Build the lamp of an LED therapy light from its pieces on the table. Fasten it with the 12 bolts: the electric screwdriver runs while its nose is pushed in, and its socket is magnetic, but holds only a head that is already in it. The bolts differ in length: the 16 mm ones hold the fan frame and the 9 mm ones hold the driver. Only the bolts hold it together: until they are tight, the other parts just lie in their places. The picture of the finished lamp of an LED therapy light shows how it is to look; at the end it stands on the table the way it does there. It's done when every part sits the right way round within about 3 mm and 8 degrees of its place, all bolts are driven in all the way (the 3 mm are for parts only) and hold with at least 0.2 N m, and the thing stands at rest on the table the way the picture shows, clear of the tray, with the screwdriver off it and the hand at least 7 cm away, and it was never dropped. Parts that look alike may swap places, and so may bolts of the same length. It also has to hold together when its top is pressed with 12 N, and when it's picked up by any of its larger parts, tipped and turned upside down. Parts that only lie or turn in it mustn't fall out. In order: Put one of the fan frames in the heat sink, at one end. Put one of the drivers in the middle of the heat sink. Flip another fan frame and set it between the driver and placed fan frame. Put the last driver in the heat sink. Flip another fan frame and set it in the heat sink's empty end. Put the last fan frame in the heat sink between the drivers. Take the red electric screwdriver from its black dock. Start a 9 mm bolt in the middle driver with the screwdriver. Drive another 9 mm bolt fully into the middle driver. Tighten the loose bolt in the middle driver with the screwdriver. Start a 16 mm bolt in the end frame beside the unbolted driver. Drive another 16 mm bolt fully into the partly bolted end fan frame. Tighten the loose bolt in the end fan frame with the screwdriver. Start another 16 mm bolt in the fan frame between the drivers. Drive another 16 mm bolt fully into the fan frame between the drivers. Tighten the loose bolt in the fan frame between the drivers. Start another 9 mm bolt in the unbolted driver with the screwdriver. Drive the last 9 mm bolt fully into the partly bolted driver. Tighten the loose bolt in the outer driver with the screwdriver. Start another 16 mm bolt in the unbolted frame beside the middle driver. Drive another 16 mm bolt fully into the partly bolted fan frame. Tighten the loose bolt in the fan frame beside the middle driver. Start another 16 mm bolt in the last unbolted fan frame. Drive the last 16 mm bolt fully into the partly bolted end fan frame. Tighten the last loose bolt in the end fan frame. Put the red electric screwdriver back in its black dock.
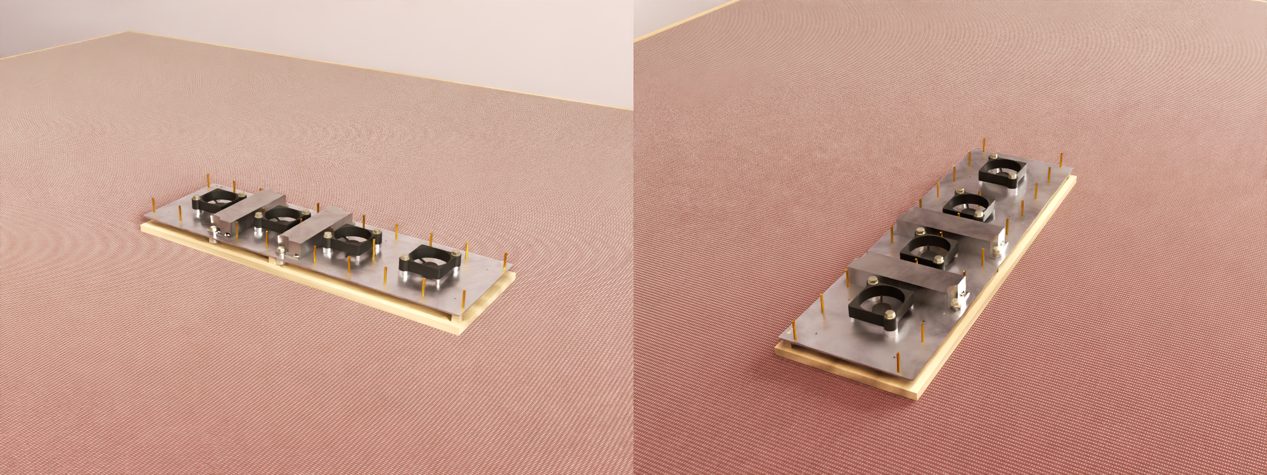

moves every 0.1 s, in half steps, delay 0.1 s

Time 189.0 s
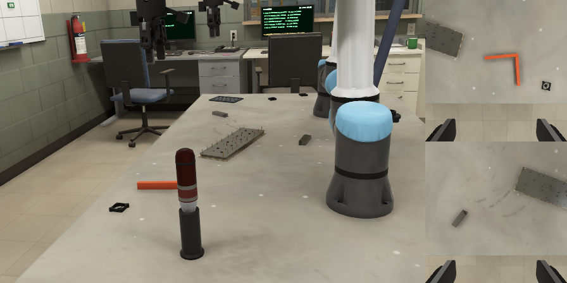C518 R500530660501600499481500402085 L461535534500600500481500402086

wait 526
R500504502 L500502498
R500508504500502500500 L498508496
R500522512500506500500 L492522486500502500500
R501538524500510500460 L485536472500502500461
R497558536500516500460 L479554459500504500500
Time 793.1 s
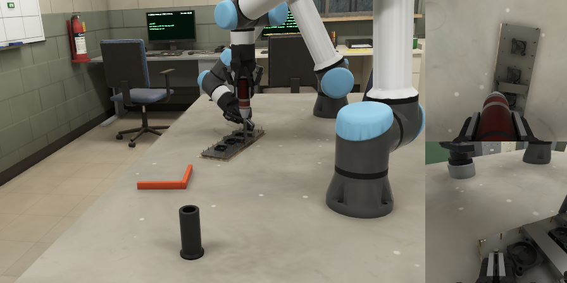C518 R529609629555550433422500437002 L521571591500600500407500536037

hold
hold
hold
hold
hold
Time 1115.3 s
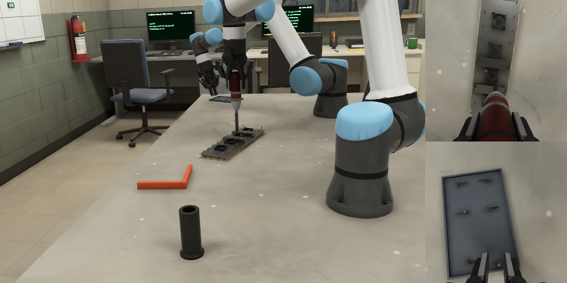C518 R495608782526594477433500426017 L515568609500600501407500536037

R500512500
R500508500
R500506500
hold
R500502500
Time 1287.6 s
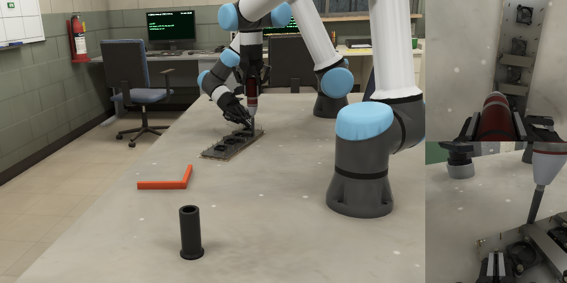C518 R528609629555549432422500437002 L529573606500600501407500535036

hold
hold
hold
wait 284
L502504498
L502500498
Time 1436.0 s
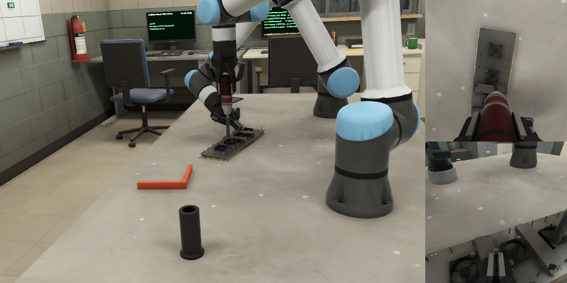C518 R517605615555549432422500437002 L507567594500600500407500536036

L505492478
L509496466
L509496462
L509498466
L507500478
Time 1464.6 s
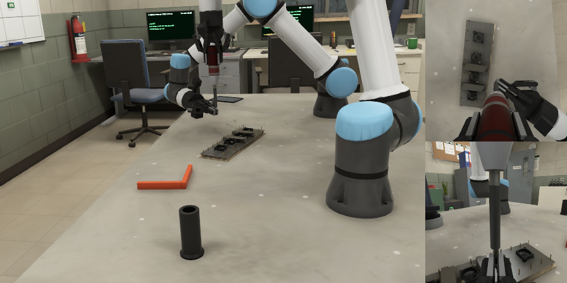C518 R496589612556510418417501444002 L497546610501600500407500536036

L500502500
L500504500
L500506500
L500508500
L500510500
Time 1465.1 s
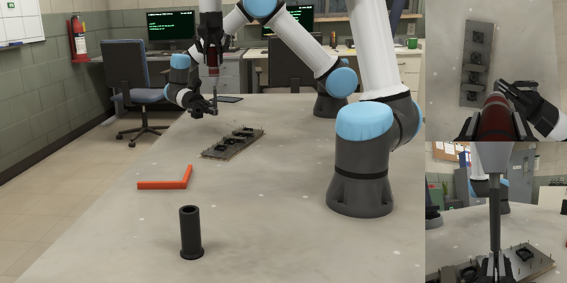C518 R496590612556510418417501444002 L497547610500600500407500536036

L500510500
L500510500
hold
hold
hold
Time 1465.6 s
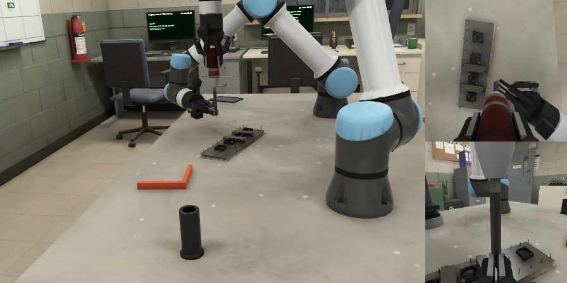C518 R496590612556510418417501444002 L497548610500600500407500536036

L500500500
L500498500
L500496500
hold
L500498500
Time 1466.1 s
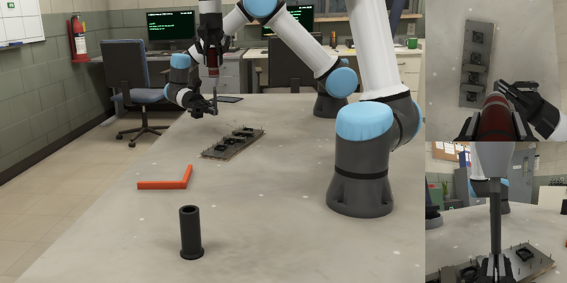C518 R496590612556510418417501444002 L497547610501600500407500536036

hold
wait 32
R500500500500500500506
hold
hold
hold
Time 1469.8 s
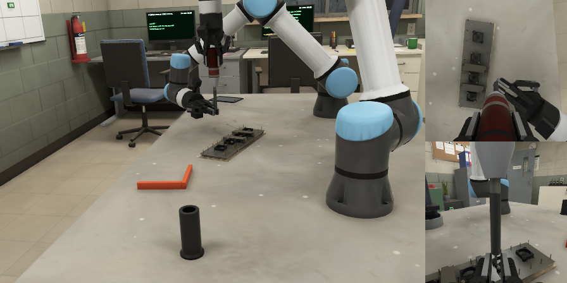C518 R496590612556510418417501444012 L497547610501600500407500536036

hold
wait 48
R498500502 L500496500
R494500506 L500492500
R488498516 L500488498
R483496527 L502486496
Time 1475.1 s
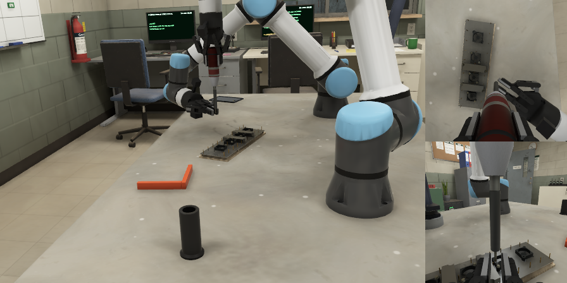C518 R495590613556510418417501444012 L497547610501600500407500536036

R485496532502500500500 L504490490
R491496538506500500500 L503500478
R501494550514502498500 L505512458
R512492564522502495500 L506522440
R518492579530504495500 L510528422
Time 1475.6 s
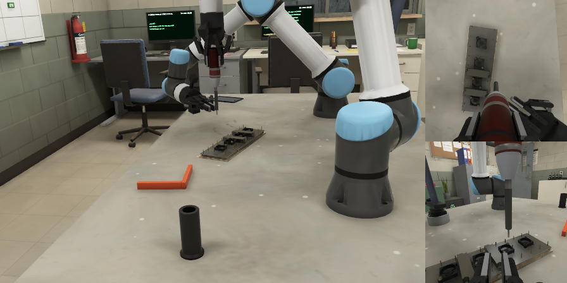C518 R493588624555515418417506445012 L498547603501600501407500536036

R521492593536504495500 L509530408
R521492601538506495500 L511530406
R523494603538506495500 L511532410
R523496607538508497500 L510530418
R521498605538508497500 L506522430
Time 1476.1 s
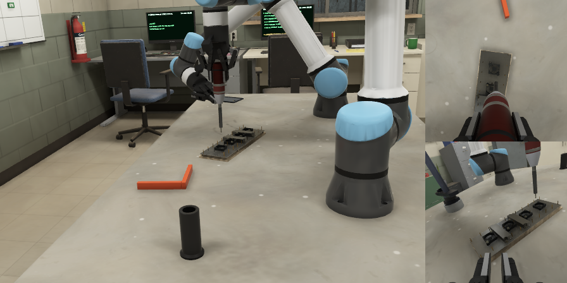C518 R498587651552538423415527455012 L501557579501600501407500536036

R519502607538510497500 L503516452
R519506607538512497500 L499514474
R519506603538512497500 L498516490
R517506600538512497500 L500516498
R517508602538514499500 L500516500
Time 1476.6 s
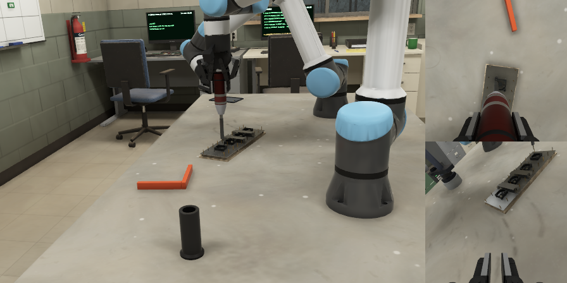C518 R504588682544563436412542480012 L502563570501600500407501536036

R517512606536516501500 L498510502
R515512608536518501500 L498506500
R515512604534518501500 L500504500
R517514604534518501500
R519518603534518503500
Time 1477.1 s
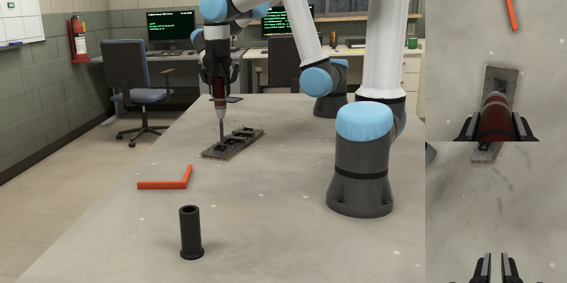C518 R508591711534581451411544510012 L501565570501600500407500536036

R519520603534520505500
R521522599534522505500
R521524601532522505500
R521524603532522507500
R521526603532522507500
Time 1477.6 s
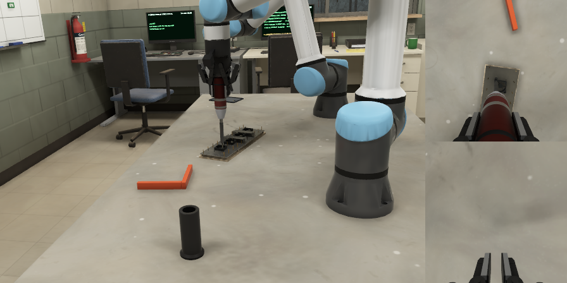C518 R513597736523592469413534537012 L501565570501600501407500536036

R517524600530522509500
R513526592526520509500
R508526580522518509500
R508520560516514508500
R507512546512510506500
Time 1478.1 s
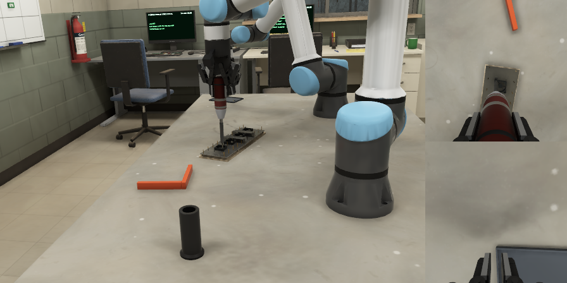C518 R517603760511598487421517559012 L501565570501600501407500536036

R505506528510504504500
R502504512506502502500
R502502504
hold
hold
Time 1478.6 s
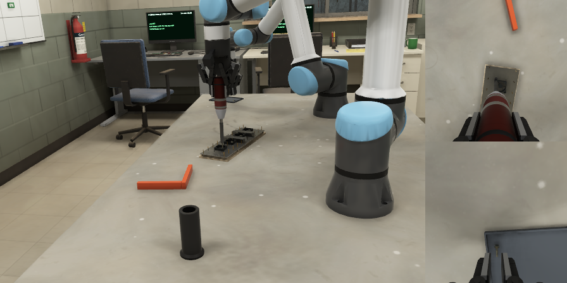C518 R518605766509599492423512563012 L501565570501600500407500536036

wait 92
R500502500
R502506500 L502498498
R504514498
R504522498 L500500500
R502528500
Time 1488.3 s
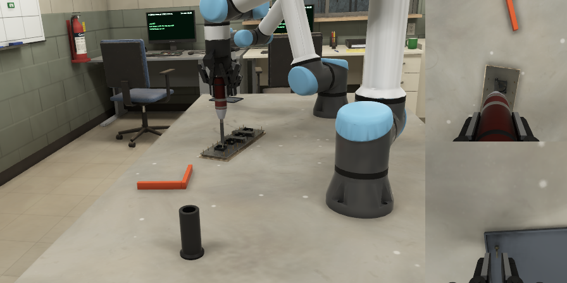C518 R518607765509599492423512563012 L502565569500600500407500536036

R500524500 L500500500
R500516500 L500500500
R500510500 L500502500
R500506500
R500502500 L500500500
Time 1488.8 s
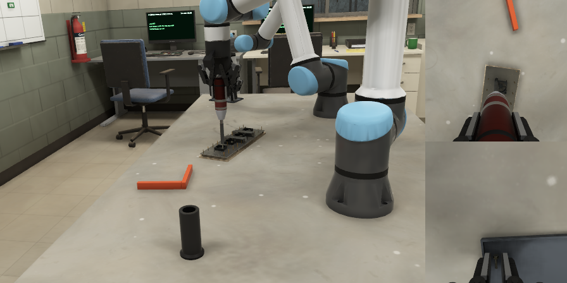C518 R519612766509599492423512563012 L502566569500600500407500536036

R500502500
hold
L500498500
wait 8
R500502500500498500496
L498498498
R498502500500500500500 L496498496
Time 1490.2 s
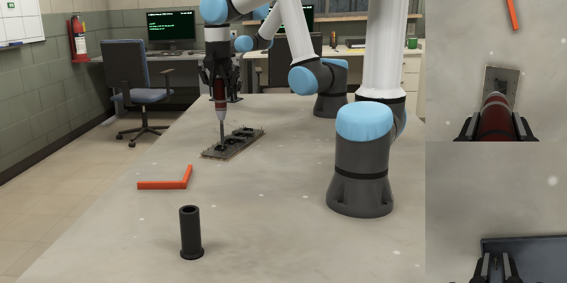C518 R519612765509599492423512562009 L502566569501600500407500536036

L498500496
R500502500500500500497 L500504498
R500500500 L500504500
L500504500
R500498500 L500504500
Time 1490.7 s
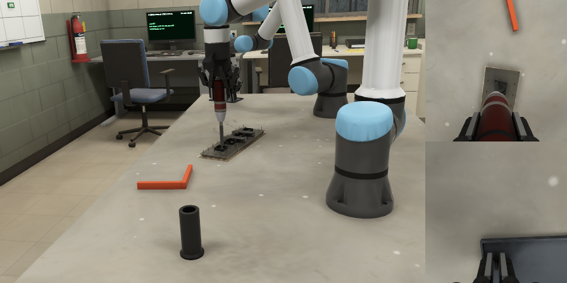C518 R518612765509599492423512562006 L501567569500600501407500536036

R500496500500498500500 L500504500
R496496502500494500500 L498500500
R494498504500490500500 L498498500
R494500504500488500500 L498500498
R496500502500490500500 L500500496
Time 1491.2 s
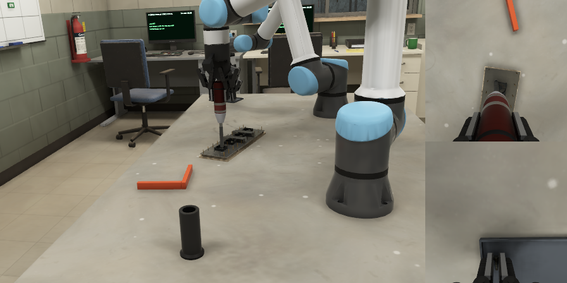C518 R518611766510599493419512558006 L501568569501600500407501536036

R498502500500494500500 L502500496
R498502500 L504500498
L504500502
R500502500 L504500504
L500500504
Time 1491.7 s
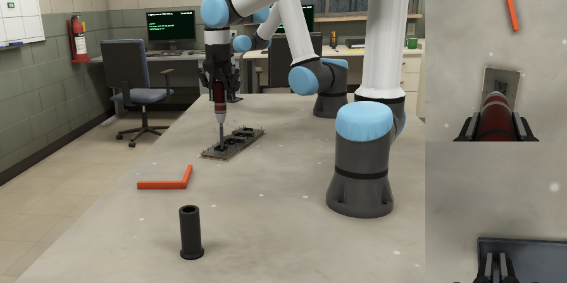C518 R517612766510599493417512555006 L501568569500600501407500536036

L498502504
L498504500
R500500500500500500506 L500506498
hold
hold
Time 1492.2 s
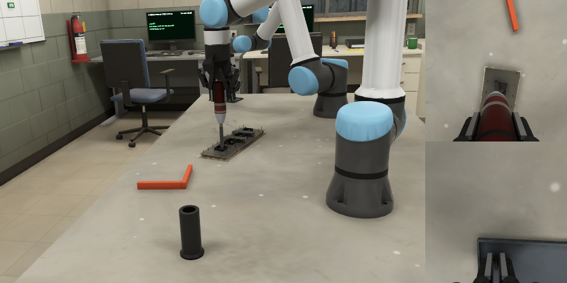C518 R517612766510599493417512555009 L501568569500600500407500536036

hold
hold
hold
hold
R500498500
R500494500
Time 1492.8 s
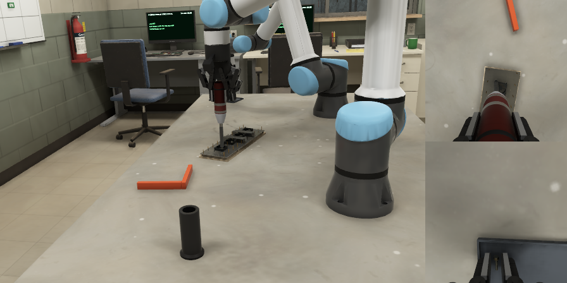C518 R517612766510599493417512555012 L501568569500600500407500536036

R500488500
R500482502500500502497
R502482504502500504500
R504484504506500506500
R504486504508500508500
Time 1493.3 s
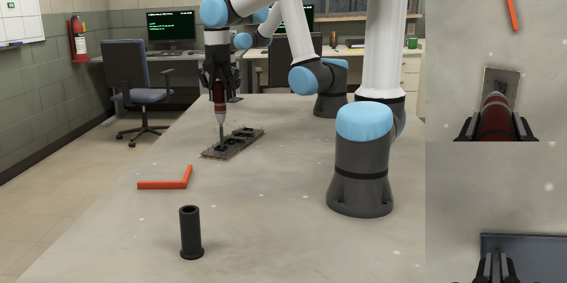C518 R518608767507600495417509555008 L501569569500600500407500536036

R504486506508500508500
R506490506506500508500
R504492504506500508500
R502496502
hold
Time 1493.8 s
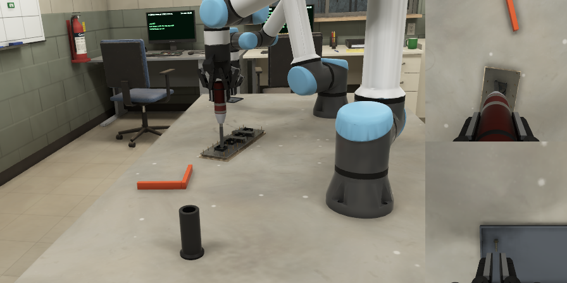C518 R519605768501600501417500555008 L501569569500600500407500536036

hold
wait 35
R500502502
R500504502
R500512500500498500500
R500522500
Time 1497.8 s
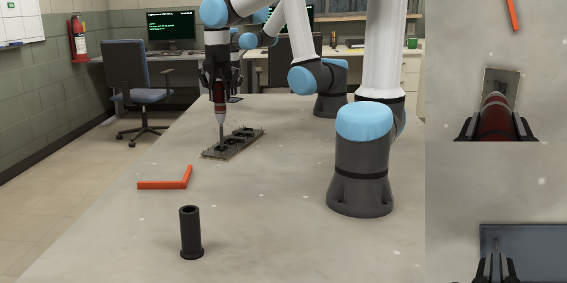C518 R519606768501600501417500555008 L501568569500600500407500536036

R500526500500498500500
R500524500
R500516500502498502500
R500510500
R500506500
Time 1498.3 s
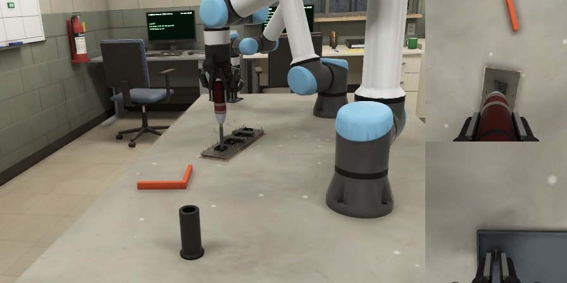C518 R519611768500600501415499553008 L501568569500600500407500536036

hold
R500504500
hold
hold
R500500500
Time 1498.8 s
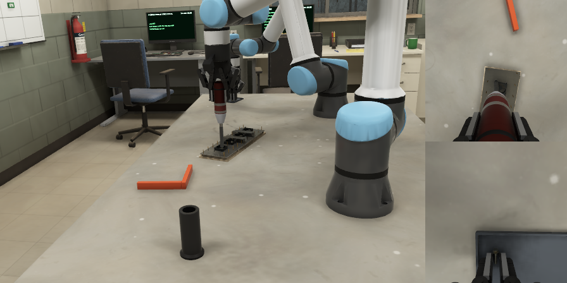C518 R519612768500600501415499553008 L501568569500600500407500536036

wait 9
R500500500500500500503
R500500500500500500503
R500500500500500500495
hold
hold
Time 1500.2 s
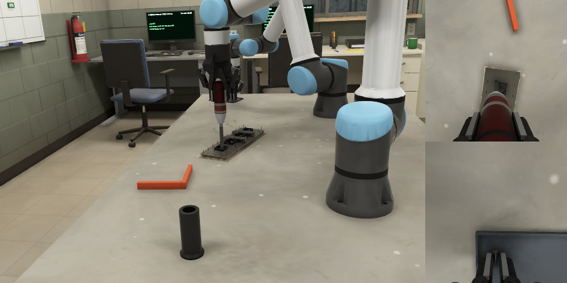C518 R519612768500600501415499553002 L501568569500600500407500536036

hold
hold
R500500500500500500497
hold
hold
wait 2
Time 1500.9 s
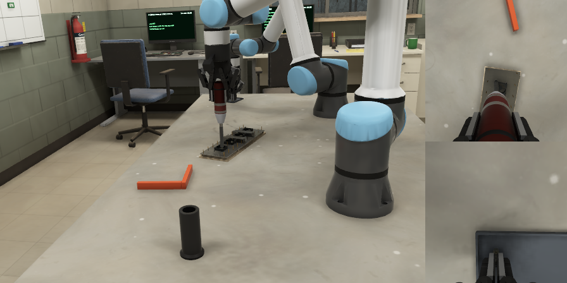C518 R519612768500600501415499553002 L501568569500600500407500536036

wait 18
R500498500
R500494500 L500506500
R500484500 L500508500
R500470500
R500460498
R500458490498498498500 L500506498
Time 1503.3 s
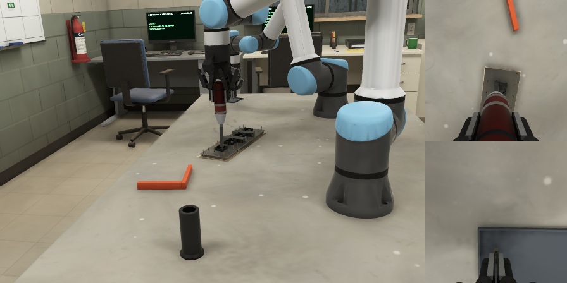C518 R519608768500600501415499553002 L501569569500600500407500536036

R499464476494494496500
R499470452490490494500
R498476428486486492500 L502504500
R497476410484482492500
R499478398480480493500
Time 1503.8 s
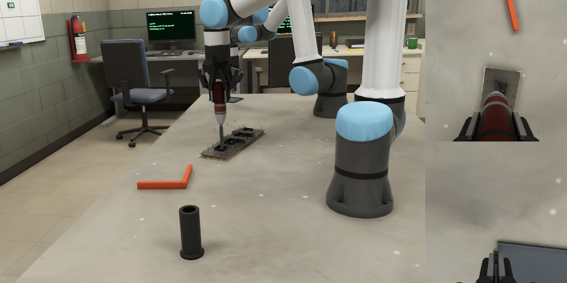C518 R518599756505600494411507545002 L501569569500600500407500536036

R503480390478478493500
R503482392478480493500
R499484390478480493500
R497488394476480493500
R497488394474478495500
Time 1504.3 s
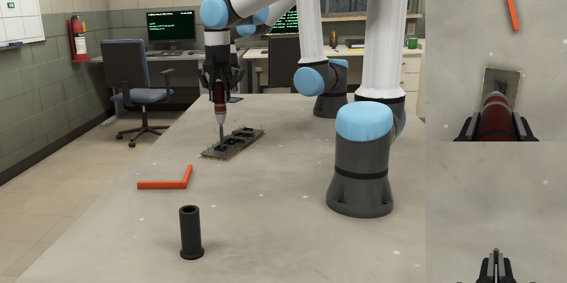C518 R519594723515596475405521523002 L501569569500600500407500536036

R499486394474478497500
R499486394476480497500
R497490396476482497500
R495494394474482497500
R495498394472482499500
